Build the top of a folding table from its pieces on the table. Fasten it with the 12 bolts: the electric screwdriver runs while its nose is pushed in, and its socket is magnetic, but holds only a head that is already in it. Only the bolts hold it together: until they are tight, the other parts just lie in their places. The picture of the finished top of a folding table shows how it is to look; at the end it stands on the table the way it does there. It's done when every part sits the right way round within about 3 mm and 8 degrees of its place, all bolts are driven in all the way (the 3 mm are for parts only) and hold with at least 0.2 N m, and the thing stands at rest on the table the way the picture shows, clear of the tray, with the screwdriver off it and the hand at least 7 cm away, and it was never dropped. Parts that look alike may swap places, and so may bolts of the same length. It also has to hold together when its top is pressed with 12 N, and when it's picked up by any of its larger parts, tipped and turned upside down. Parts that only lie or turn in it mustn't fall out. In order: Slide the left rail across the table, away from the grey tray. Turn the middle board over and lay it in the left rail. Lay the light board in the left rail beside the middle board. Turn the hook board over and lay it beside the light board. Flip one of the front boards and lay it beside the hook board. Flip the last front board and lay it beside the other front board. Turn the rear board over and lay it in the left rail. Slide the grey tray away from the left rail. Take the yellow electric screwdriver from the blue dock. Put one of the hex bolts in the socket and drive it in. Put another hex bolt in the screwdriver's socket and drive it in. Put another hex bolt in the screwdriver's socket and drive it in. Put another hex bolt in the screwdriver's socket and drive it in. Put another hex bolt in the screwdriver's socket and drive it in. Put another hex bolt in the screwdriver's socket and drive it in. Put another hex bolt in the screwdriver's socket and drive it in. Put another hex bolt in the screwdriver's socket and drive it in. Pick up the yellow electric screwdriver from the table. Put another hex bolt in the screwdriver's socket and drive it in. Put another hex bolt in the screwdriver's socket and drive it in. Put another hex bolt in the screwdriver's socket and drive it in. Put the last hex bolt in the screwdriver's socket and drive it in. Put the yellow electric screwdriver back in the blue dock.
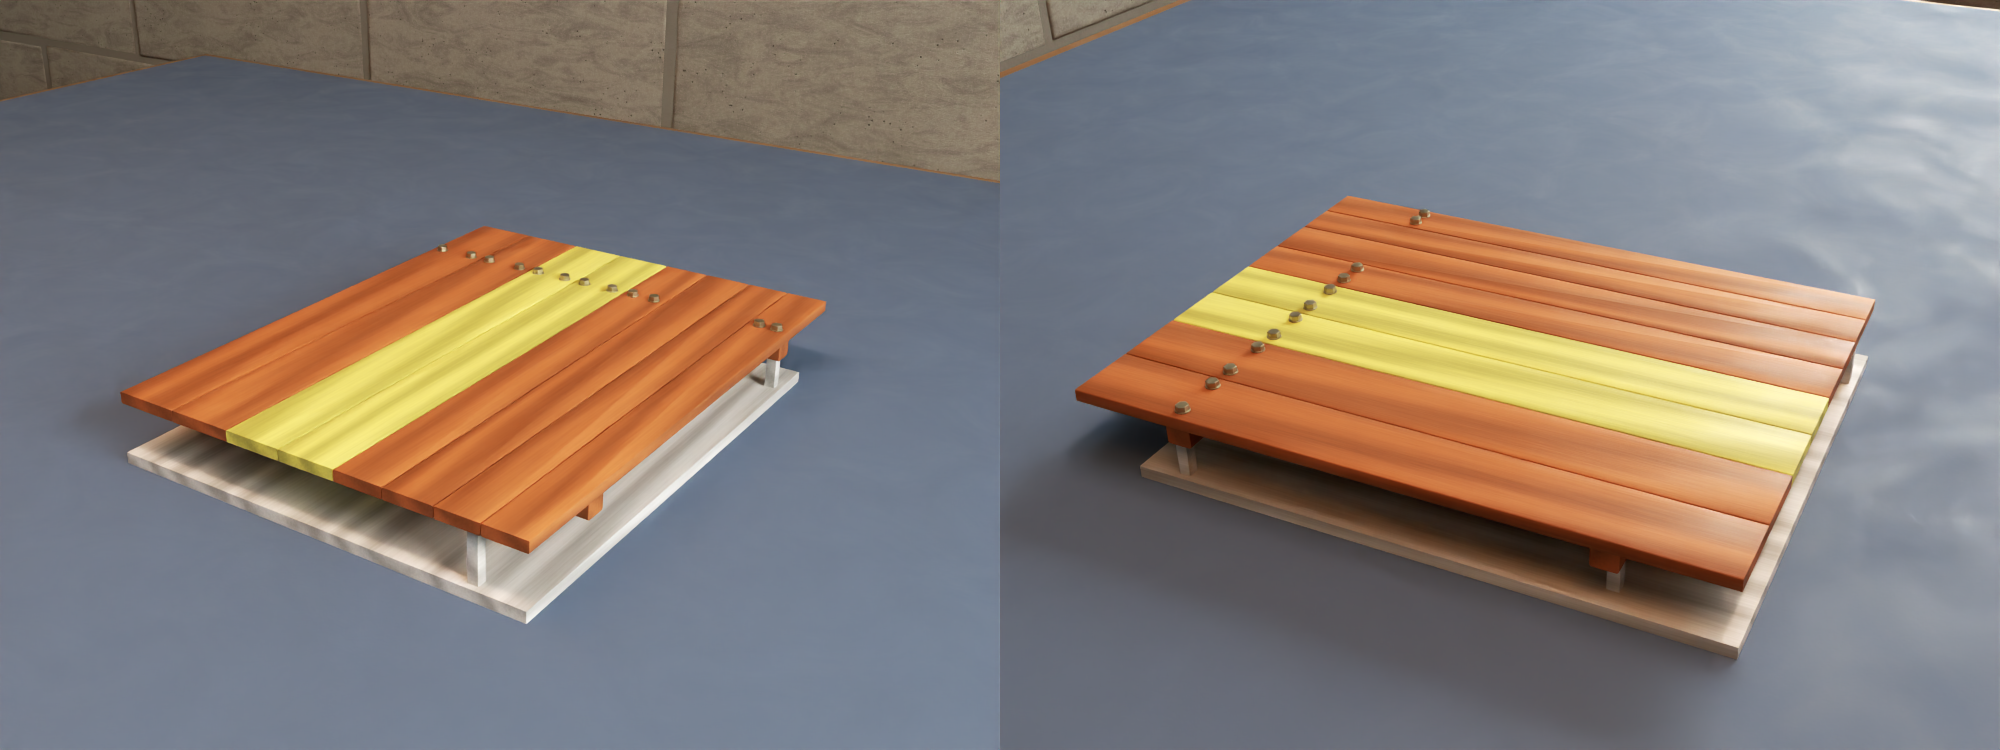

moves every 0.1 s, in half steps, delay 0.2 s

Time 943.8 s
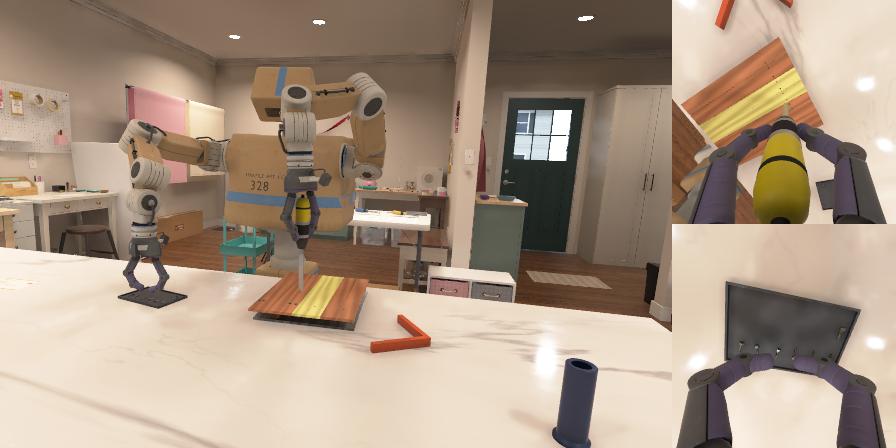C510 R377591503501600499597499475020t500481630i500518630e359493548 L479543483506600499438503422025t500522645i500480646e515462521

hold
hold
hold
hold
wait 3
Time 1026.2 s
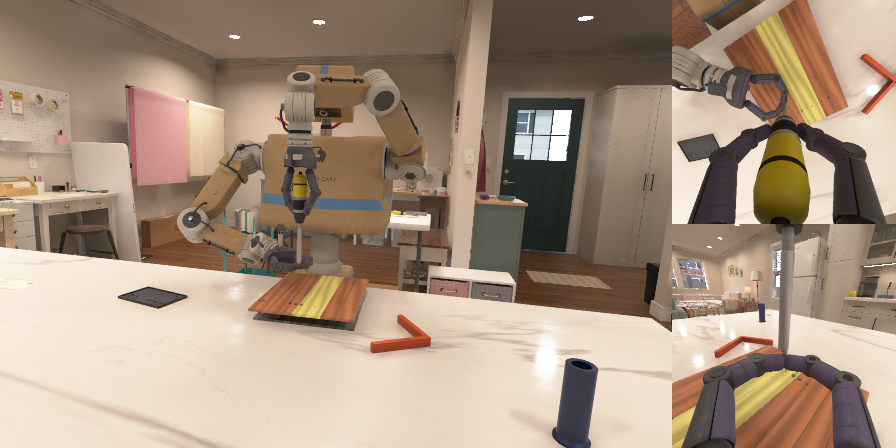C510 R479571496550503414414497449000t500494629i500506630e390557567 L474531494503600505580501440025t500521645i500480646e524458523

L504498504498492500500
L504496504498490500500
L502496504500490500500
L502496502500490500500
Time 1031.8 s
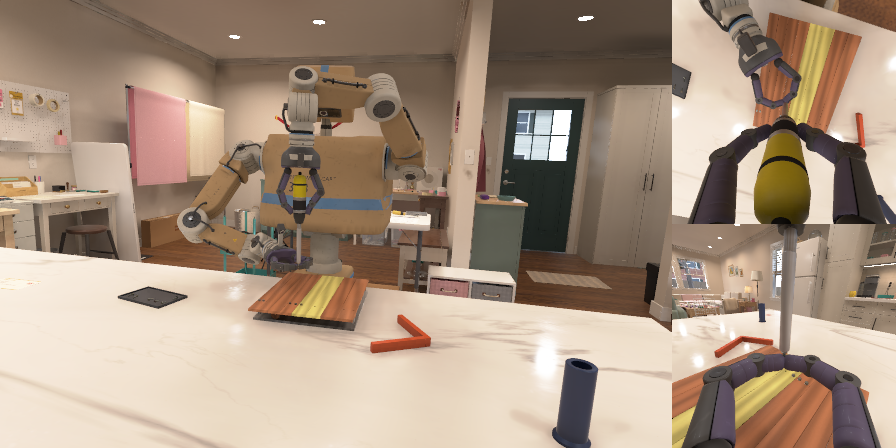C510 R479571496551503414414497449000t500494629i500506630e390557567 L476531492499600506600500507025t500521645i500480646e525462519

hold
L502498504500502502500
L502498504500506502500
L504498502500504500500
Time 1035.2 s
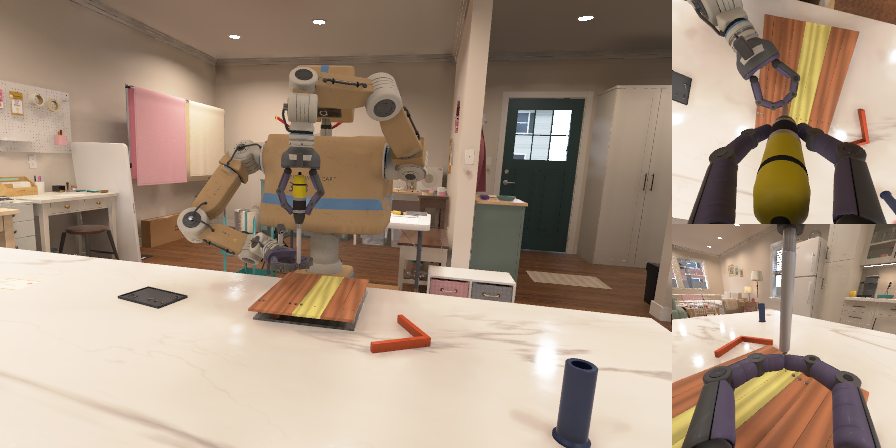C510 R479571496550503414414497449000t500494629i500506630e390557567 L475531492499600505600501500025t500521645i500480646e526462519

L502498502500512500500
L502498502500512500500
L502498504500510500500
L502498504500510500500
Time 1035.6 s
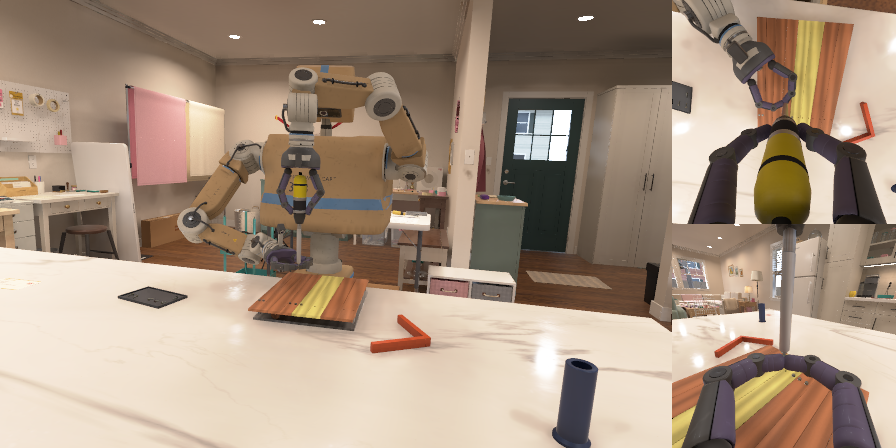C510 R479571496550503414414497449000t500494629i500506630e390557567 L475532493500600506600500491025t500521645i500480646e525461520

L502498504500512500500
L504496502500512500500
L504496502500512500500
L502498502498512502500
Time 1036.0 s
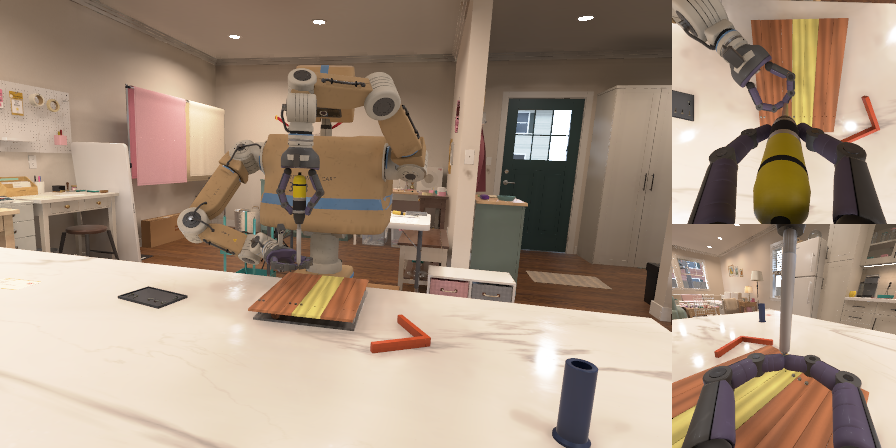C510 R479571496550503414414497449000t500494629i500506630e390557567 L475532493501600506599500484025t500521645i500480646e525461520

L502498504498512502500
L504498504500512500500
L504498502500510500500
L502498502500512500500
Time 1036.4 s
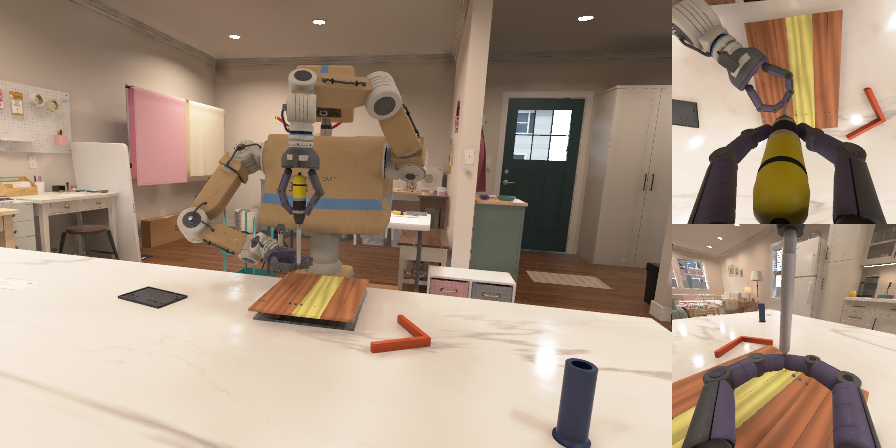C510 R479571496551503414414497449000t500494630i500506630e390557567 L475532493500600505597501474025t500521645i500480646e525461520

L502498504500512500500
L502498504500512500500
L502498504500512500500
L502498502500512500500
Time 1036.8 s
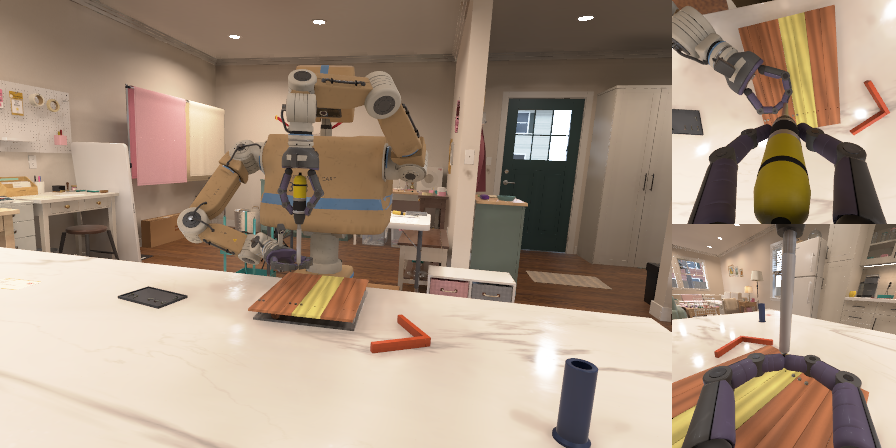C510 R479571496550503414414497449000t500494630i500506630e390557567 L475532493501600505594501466025t500521645i500480646e525460521

L502496502500512500500
L502496504500512500500
L502498504500510500500
L504498502500510500500
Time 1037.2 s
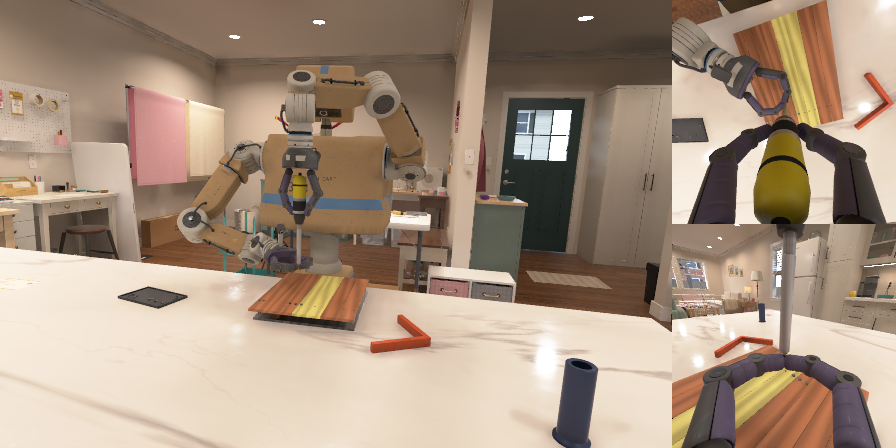C510 R479571496550503414414497449000t500493630i500506630e390557567 L474532493502600505591501458025t500521645i500480646e524460521

L504498502500512500500
L502498504500512500500
L502496504500512502500
L502496502500512502500
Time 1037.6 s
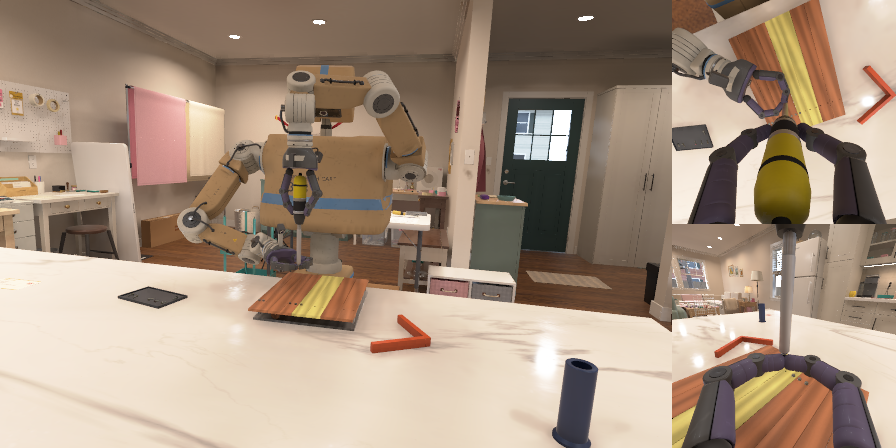C510 R479571496550503414414497449000t500493630i500506630e390557567 L474532494502600505587501450025t500521645i500480646e524460522

L504498502500512500500
L502498504500512500500
L502498504498512500500
L504498502498512500500
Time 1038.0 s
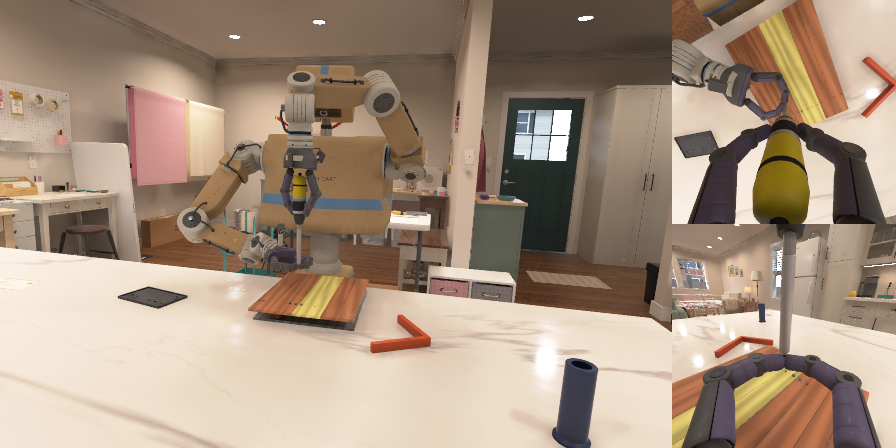C510 R479571496550503414414497449000t500493630i500506630e390557567 L474532494502600505582501442025t500521645i500480646e524459522

L504498502500512500500
L502498502500512500500
L502498502500512500500
L502496504500512500500
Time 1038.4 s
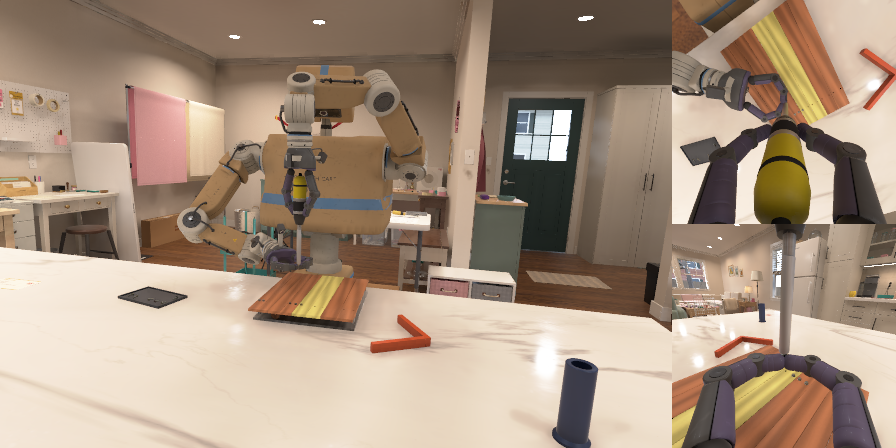C510 R479571496550503414414497449000t500493630i500506630e390557567 L474532494503600505576501435025t500521645i500480646e524459523

L502496504500512500500
L502498504500512500500
L502498502500510500500
L504498502500512500500
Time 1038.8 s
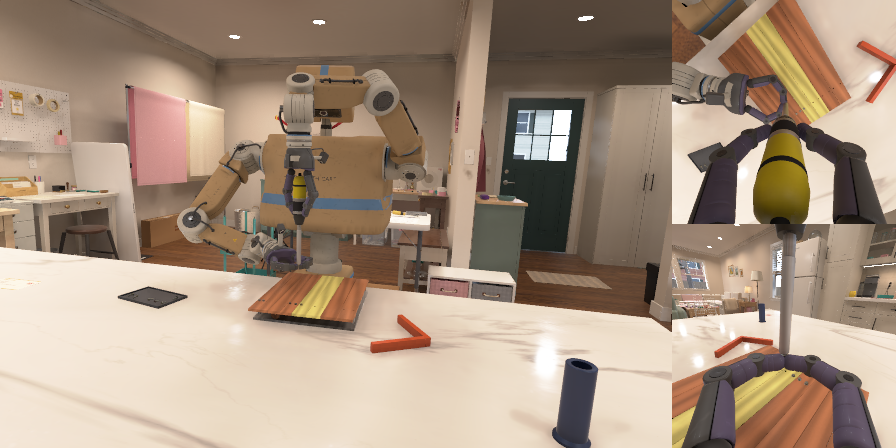C510 R479571496550503414414497449000t500493630i500506630e390557567 L474532495504600504570501428025t500521645i500480646e524458523

L502498502500512502500
L502498504500512502500
L502498504500512500500
L504496502500512500500
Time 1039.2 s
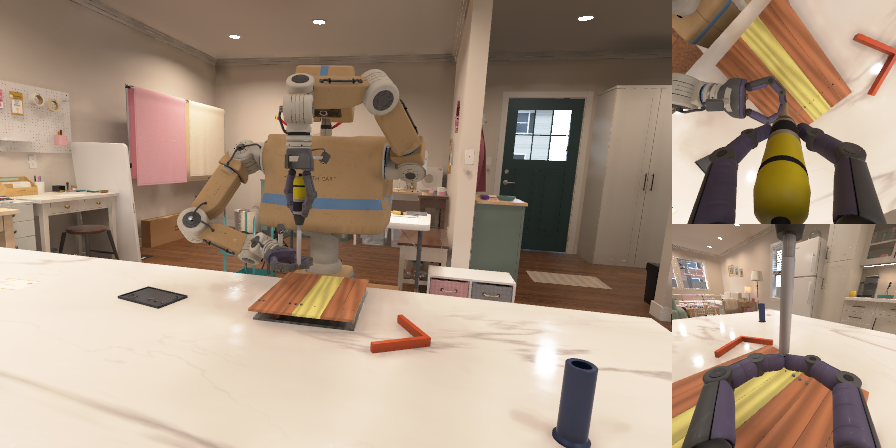C510 R479571496550503414414497449000t500493630i500506630e390557567 L474532495504600504563501423025t500521645i500480646e524458523

L502498502500512500500
L504498504500512500500
L502498504500512500500
L502498502500504500500
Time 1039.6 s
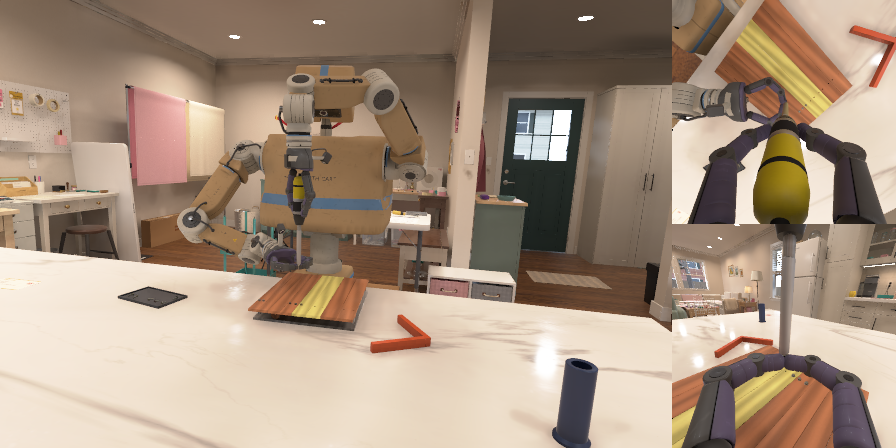C510 R479571496550503414414497449000t500493630i500506630e390557567 L474532495504600504556501417025t500521645i500480646e523458524

L502498502500496500500
L502498504500494500500
hold
hold
